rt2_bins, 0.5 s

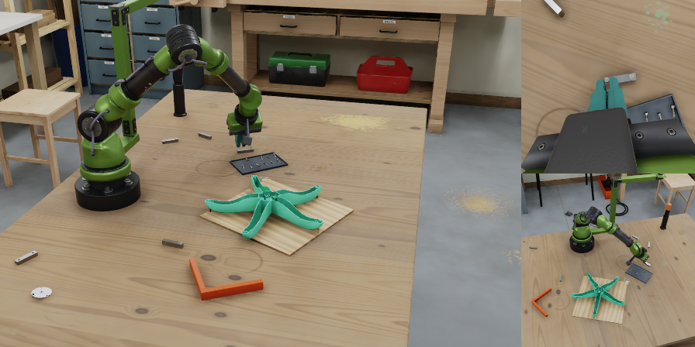R 269 347 46, -28 48 -83, 86 51 0, 6. Camera 788 -1380 809, -23 87 -44, 97 25 -1

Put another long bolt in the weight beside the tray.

0 128 129 129 137 134 128 254
